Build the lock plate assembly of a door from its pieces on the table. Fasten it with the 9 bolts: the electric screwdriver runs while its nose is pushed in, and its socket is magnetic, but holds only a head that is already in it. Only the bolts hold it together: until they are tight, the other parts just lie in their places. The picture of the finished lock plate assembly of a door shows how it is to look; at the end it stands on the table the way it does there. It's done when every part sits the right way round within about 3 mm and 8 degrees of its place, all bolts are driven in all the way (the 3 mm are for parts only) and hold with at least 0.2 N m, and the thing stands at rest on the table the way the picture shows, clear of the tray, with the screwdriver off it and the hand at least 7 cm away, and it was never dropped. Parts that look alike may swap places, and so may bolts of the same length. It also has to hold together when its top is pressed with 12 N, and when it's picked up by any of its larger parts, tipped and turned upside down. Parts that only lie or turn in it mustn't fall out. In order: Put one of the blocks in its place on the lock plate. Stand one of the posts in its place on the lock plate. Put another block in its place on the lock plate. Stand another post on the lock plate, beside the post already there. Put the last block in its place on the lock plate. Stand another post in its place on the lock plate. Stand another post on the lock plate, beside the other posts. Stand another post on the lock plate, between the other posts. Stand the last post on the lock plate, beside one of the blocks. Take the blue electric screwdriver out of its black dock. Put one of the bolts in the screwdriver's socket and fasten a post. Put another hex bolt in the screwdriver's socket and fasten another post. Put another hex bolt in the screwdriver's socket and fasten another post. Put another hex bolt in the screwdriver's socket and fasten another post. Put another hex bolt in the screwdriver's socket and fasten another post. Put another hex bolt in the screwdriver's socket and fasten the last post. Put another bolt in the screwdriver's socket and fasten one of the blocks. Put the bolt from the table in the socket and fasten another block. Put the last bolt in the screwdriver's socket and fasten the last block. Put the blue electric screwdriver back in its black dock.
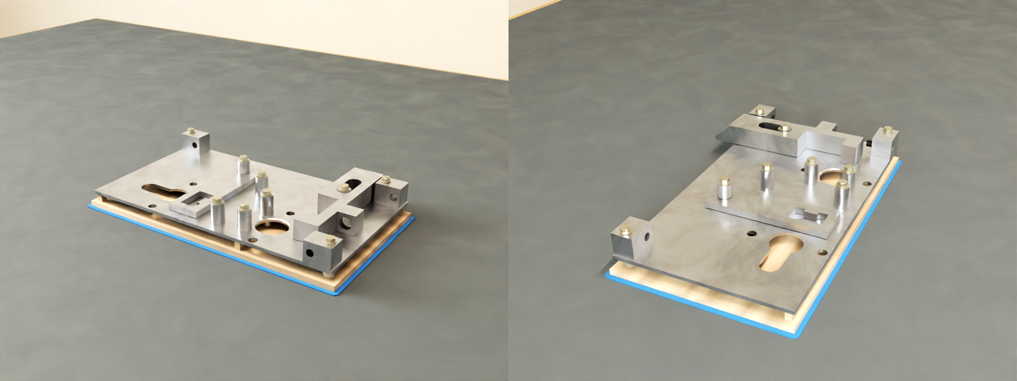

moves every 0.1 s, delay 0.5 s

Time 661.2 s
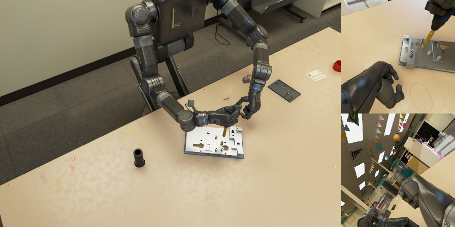C550 R572705438575484564561482423000t567594579i521540578m505535574r489530569l472540575e478733490 L588751464448584514463463585005t518468606i518438608m506456574r490459566l478461560e618708558

R491491530500483489500 L535500535498505494500
R491494527500483490500 L535498535498505494500
R492497524500483490500 L536499536497506493500
R492499523501483490500 L535499536497506492500
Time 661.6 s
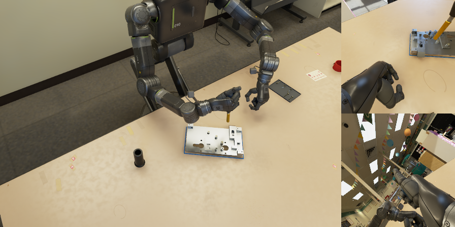C550 R571697453562478575571474434000t567594579i521540577m505535574r489530569l472540574e475734491 L600750476454587514465467588005t518468606i518438608m506456574r490459566l478461560e624707570

R492500522501483490500m500501494 L534499537497506491500e509485539
R493502521502483491500 L533500537496506491500
R496503520502483491500 L532502536495506491500
R498505522502483491500 L534503535495507490500
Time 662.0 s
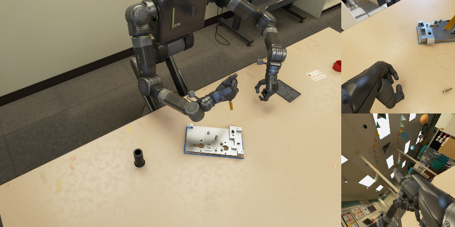C550 R566694467535469589581462455000t567594579i521540577m505535574r489530569l472540574e480734492 L618750493464592514469474591005t518468606i518438608m506456574r490459566l478461560e631703589

R502506526503483491500l500500497 L533503533495507490500
R507507532503484492500e522497510 L530503530494506490500
R509506534502488493500e516497507 L524506526494506490500
R509505531501493496500e506499503 L518511520495505491500
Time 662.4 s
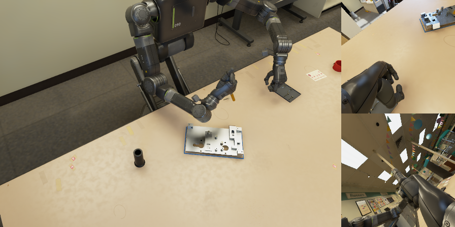C550 R563694476511464593583452472000t567594579i521540577m505535573r489530569l472540574e485734493 L631751506475596512474482595005t518468606i518438608m506456574r490459566l478461560e634698602

R507504526500496498500e501500501 L511515512497503494500
R506503520 L505517505498501497500
R504502514e500501501 L501514501
L499507500
